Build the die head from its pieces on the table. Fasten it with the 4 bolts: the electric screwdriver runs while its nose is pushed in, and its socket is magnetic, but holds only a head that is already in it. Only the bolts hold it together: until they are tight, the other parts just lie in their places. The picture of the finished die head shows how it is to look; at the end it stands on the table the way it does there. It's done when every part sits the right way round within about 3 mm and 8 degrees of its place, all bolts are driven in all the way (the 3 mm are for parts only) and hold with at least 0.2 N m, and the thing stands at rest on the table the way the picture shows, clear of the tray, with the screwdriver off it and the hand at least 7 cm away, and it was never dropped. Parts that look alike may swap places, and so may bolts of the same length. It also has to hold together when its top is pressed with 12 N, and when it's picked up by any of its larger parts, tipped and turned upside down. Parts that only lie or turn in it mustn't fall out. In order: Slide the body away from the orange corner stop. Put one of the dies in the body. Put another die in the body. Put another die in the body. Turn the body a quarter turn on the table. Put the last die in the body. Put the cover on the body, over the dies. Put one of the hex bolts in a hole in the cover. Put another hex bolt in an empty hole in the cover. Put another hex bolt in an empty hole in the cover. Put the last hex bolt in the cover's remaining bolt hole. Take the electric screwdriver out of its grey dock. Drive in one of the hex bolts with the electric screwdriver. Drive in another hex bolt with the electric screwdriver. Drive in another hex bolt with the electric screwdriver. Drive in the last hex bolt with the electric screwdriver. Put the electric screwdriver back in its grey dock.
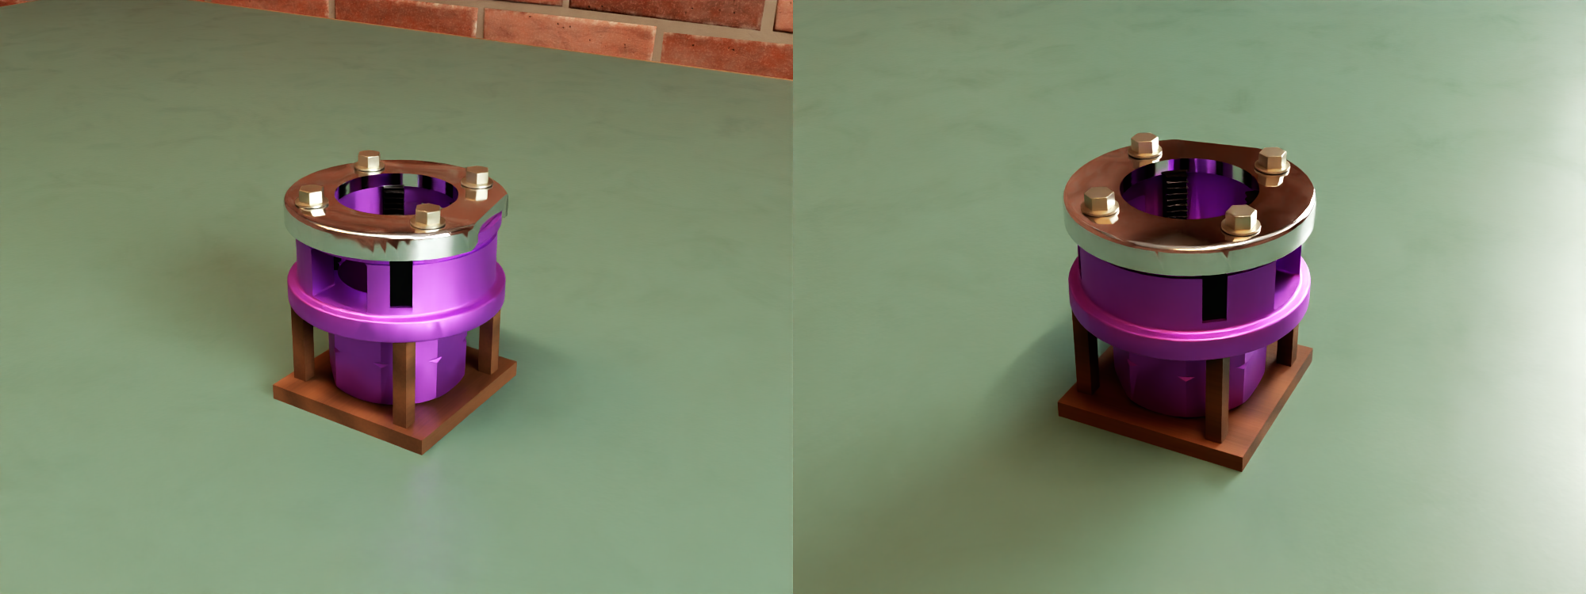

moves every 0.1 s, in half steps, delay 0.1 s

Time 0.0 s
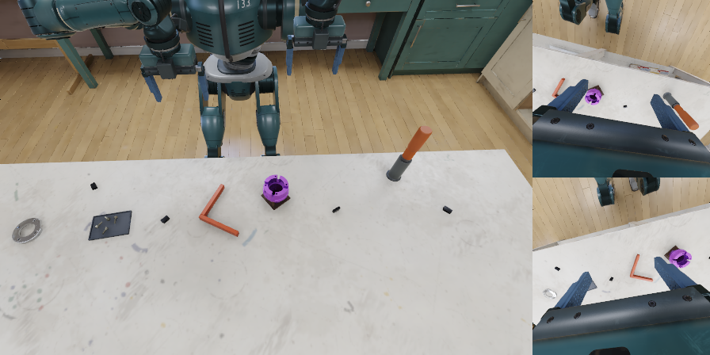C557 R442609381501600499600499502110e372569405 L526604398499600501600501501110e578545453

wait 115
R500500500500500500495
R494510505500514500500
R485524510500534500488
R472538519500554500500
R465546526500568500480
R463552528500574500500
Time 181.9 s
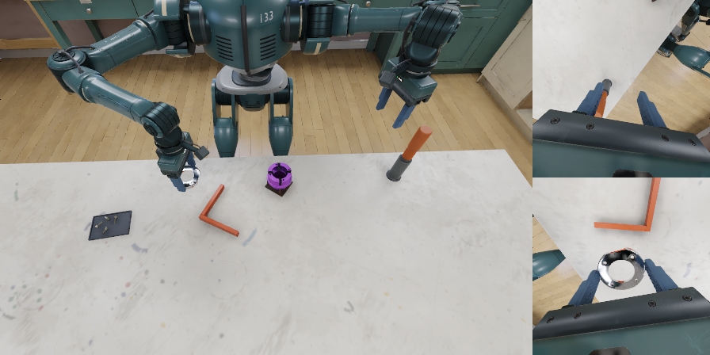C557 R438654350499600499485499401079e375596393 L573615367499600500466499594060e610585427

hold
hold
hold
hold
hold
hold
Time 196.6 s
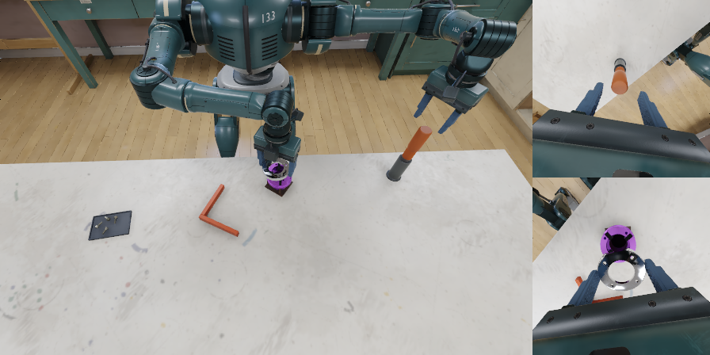C557 R501649353501600499590499456079e429595376 L602621368500600500442500582061e615590437

R485466471
R490474477
R495486486
R498496496
hold
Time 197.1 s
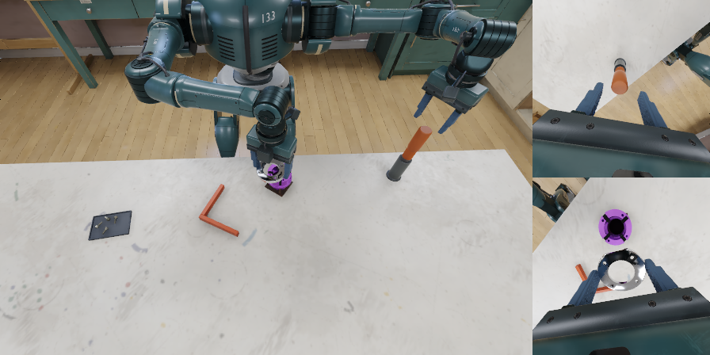C557 R498642347501600499590499456079e428591376 L602621368500600500442500582061e615590437

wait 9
R500498500
hold
hold
hold
R496500500500502500500 L496498500500500500482
R479502506500514500500 L474490499500498500500
R455504511500530500500 L445478498500496500460
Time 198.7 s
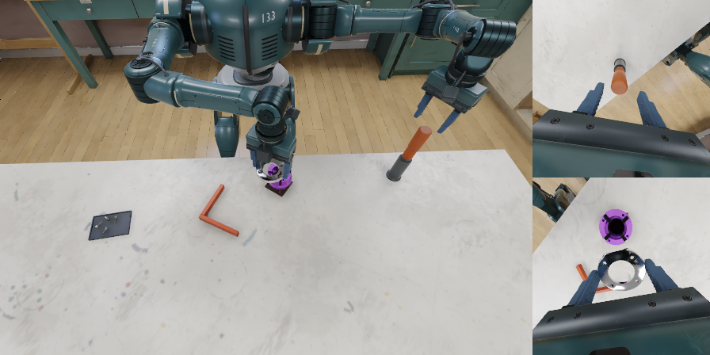C557 R497642347501600499589499454079e428591376 L601621368499600500442500582055e615590437

R429506517500544500500 L421472498500496500465
R414506523502552500500 L407476500500494500460e489476471
R408506528502556500500 L400492501500494500500
R407506530500558502500 L398510501500494502500
R407508530500558502500e409496530 L406532502500494502500
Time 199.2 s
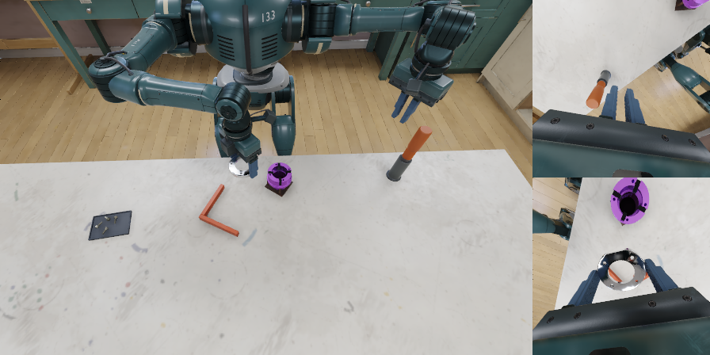C557 R476644353501600499560498420079e408592378 L577616367500600500438500579010e612586429

R407510530502558500500 L412546503500494500500e487496467
R408510528502558500500 L412552501500496500500
R410512524500558500500 L407554500500496502500
R412514521500556502500 L409558499500494502500
R416510521502552502500 L412554501
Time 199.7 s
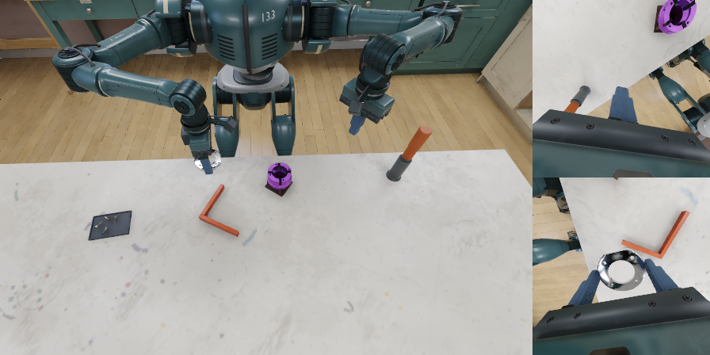C557 R451647360500600499508499400079e383592388 L552630368500600500434499575000e607585418

R429506517502546500500 L410554501498496500500e462498444
R443504516500540500500 L407554500498494500500
R457502513500530502500 L407552500500494502500
R467502510500522502500 L412550505500494502500
R482502504500512500500 L424546504
